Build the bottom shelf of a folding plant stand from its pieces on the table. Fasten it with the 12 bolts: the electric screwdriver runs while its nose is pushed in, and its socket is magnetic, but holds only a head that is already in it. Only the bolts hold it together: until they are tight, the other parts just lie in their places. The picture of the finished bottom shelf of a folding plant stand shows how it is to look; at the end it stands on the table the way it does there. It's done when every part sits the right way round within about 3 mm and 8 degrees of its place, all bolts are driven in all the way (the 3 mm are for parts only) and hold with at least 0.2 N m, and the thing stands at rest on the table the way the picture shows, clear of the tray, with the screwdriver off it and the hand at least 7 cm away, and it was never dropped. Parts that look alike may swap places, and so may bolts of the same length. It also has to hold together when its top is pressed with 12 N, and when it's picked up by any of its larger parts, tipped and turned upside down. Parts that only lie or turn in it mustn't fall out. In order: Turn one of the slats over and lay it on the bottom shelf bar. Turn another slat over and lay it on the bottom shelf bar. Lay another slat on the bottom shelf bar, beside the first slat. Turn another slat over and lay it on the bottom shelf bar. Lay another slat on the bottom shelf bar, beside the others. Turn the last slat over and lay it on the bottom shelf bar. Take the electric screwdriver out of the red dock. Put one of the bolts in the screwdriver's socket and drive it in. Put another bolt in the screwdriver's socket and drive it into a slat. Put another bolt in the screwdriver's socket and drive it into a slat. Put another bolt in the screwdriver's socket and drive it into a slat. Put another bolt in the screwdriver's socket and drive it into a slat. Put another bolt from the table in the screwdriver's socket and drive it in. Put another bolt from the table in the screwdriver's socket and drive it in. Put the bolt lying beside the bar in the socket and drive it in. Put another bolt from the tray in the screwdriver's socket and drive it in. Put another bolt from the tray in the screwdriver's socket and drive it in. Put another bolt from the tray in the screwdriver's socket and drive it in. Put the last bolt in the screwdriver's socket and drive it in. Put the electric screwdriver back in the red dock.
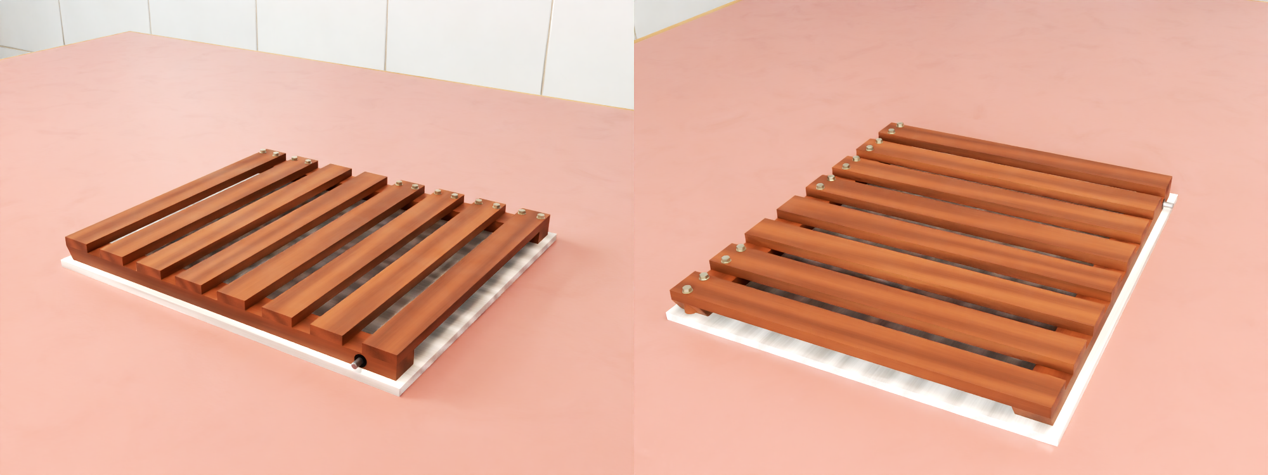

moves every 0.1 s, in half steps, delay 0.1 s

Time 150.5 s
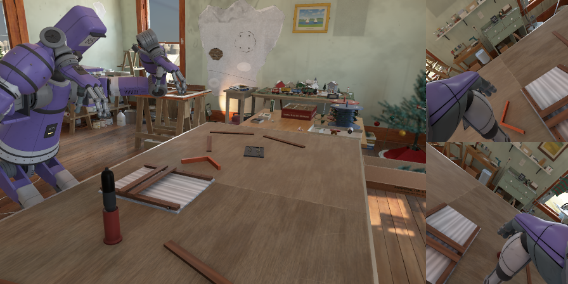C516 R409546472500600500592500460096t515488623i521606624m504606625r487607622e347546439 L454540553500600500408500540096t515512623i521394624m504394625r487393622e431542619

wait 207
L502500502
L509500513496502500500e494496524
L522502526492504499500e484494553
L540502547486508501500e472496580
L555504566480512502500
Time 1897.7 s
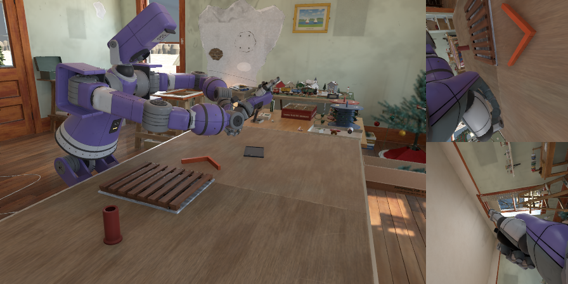C516 R550526552513428568599505487000t567595580i521535577m505529563r489527558e454553494 L530586562574554459561472574000t518460606i519448608m507455563r490457556e479540663

R501532518502502502500
R499522514
hold
hold
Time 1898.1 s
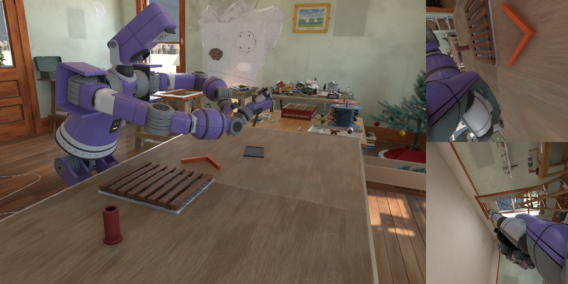C516 R551532556515427567599507486000t567595580i521535577m505529563r489527558e454557498 L529586562574554459561472574000t518460606i519448608m507455563r490457556e479540663

hold
hold
R500500502
hold
hold
hold
hold
R500498500
hold
hold
hold
hold
hold
hold
hold
hold
hold
hold
hold
hold
hold
hold
hold
hold
Lt503484489
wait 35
Lt502484489
hold
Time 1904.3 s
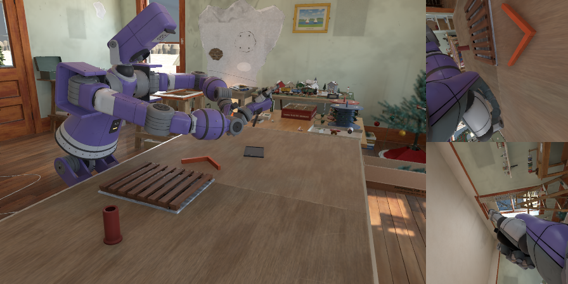C516 R551533556515427567599507486000t567595580i521534577m505529563r489527558e454558499 L529586562574554459561472574000t518460606i519448608m507455563r490457556e479540663

hold
hold
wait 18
L508500505
L517498507
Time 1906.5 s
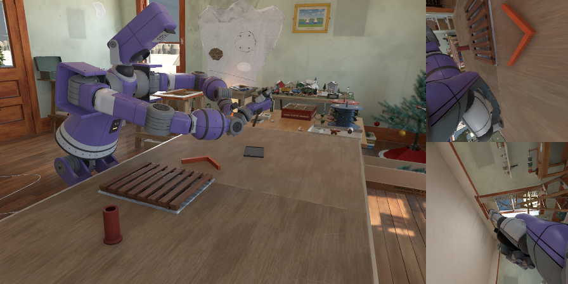C516 R551533556515427567599507486000t567595580i521535577m505529563r489527558e454558499 L530586562574554459561472574000t518460606i519448608m507455563r490457556e479540663

L535500515
L551500520
L555498520
L551496518
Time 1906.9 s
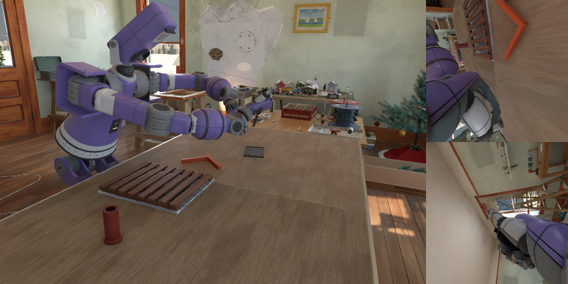C516 R551533556515427567599507486000t567595580i521535577m505529563r489527558e454558499 L538586566574554459561472574000t518460606i519448608m507455563r490457556e479540663

L533490509
L518482499
L508482495500502502500
L504488496500508506500
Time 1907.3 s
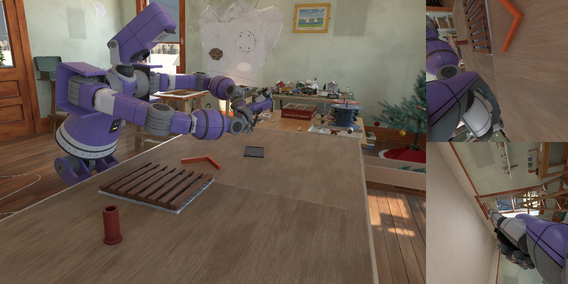C516 R551533556515427567599507486000t567595580i521535577m505529563r489527558e454558499 L544583567573554459562472573000t518460606i519448608m507455563r490457556e481541661

L502492498500512506500
L500496498498512506500
L500496498
L502496498
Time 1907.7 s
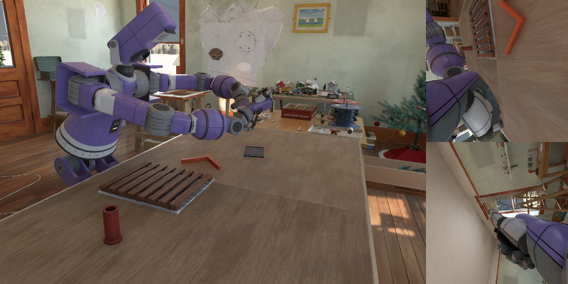C516 R552533556515427567599507486000t567595580i521535577m505529563r489527558e454558499 L545582566568557454568475569000t518460606i519448608m507455563r490457556e483541659

L500496498500498498500
hold
L500500500500498500500
hold
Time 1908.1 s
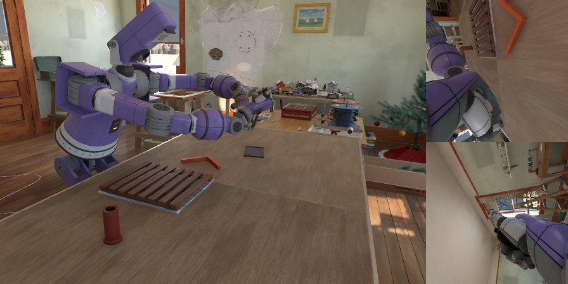C516 R551533556515427567599507486000t567595580i521535577m505529563r489527558e454558499 L545581566568556454568475569000t518460606i519448608m507455563r490457556e483541659

hold
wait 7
L500498500502498498500
hold
hold
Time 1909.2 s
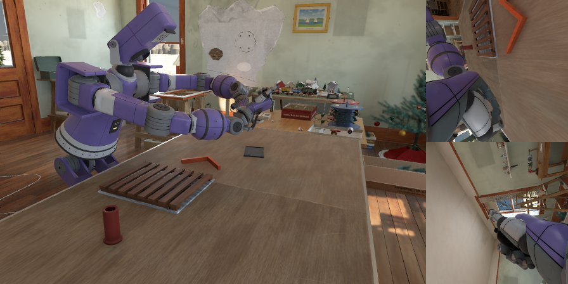C516 R551533556515427567599507486000t567595580i521535577m505529563r489527558e454558499 L545581566569556454567475570000t518460606i519448608m507455563r490457556e483541659

hold
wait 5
L498498500500498500500
L498498500500496498500
L496498500
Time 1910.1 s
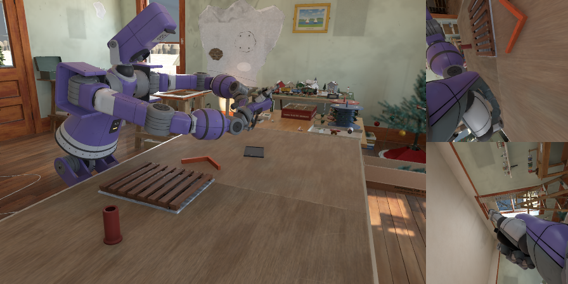C516 R552533556515427567599507486000t567595580i521535577m505529563r489527558e454558499 L545581566570556455566474570000t518460606i519448608m507455563r490457556e483541659

Li503515489
L498500496500498500500
L498500494
L500502494
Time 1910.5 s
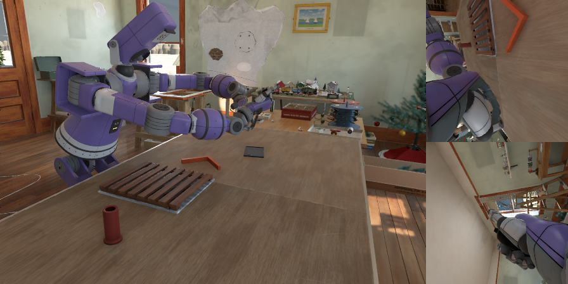C516 R552533556515428567599507486000t567595580i521535577m505529563r489527558e454558499 L544581566571556457564473572000t518460606i519448608m507455563r490457556e482540659

L504502496500498498500
L506500500
R500498502502500500500 L506500502
Re502494502 L504498504
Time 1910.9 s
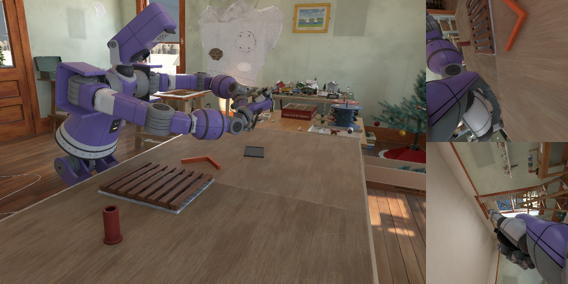C516 R552533556515428568599507486000t567595580i521534576m505529562r489527557e454557499 L545581565572555458564473572000t518460606i520448608m507455563r490457556e483540659

L500498506500498500500
L496496504
L496498502
L496498500
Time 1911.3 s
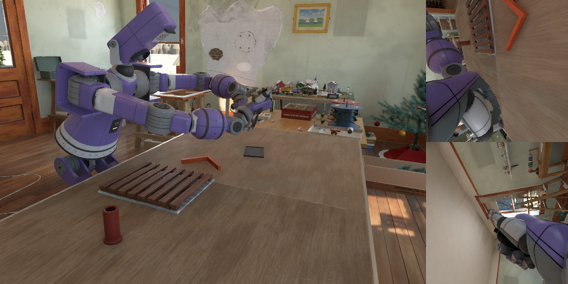C516 R551533557514427567599507486000t567595580i521534576m505529562r489527557e455557499 L545581566572555458563473573000t518460606i520448608m507455563r490457556e482540660

R500500498 L494500498500498498500
L496500498
L500500496
hold
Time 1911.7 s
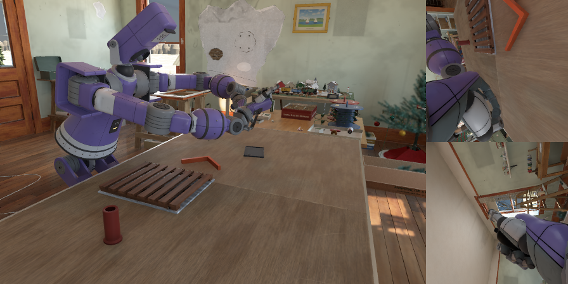C516 R551533556515427567599508486000t567595580i521535577m505529562r489527557e455557499 L545581566573554459562472573000t518460606i520448608m507455563r490457556e482540660

L502500498500498500500
L502500500
hold
hold
hold
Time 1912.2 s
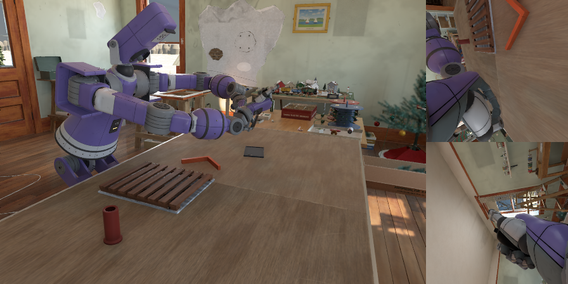C516 R552533556515427567599507486000t567595580i521535577m505529562r489527557e455557499 L545581566573554460561472574000t518460606i520448608m507455563r490457556e482540660

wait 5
L500500500502498498500
L500500500502492496500
L498500500503484492500e498488504
L498500498503478488500
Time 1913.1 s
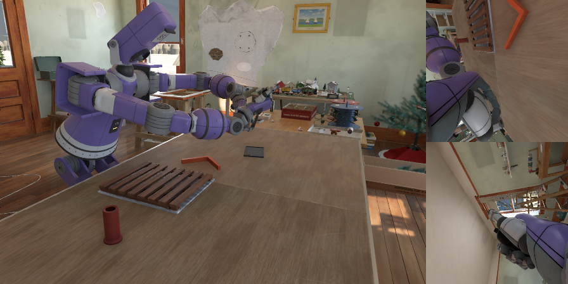C516 R552533556515427567599507486000t567595580i521534576m505529562r489527557e455557499 L545581566575554462559471575000t518460606i520448608m507455563r490457556e482540660

L498498498505476488500
L498498498505476488500
L498502498503476486500
L500502498503480488500
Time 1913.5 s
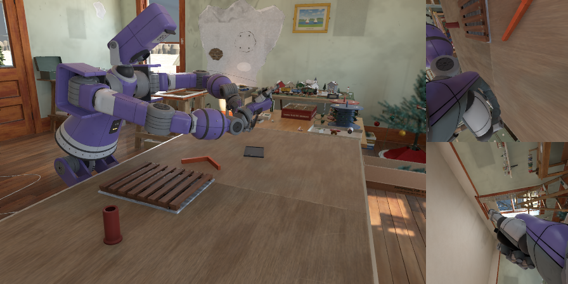C516 R551533556515427567599507486000t567595580i521534577m505529562r489527557e455557498 L545581566585548477543464583000t518460606i520448608m507455563r490457556e482538660

L500498500503486492500
L500498500500492496500
hold
hold
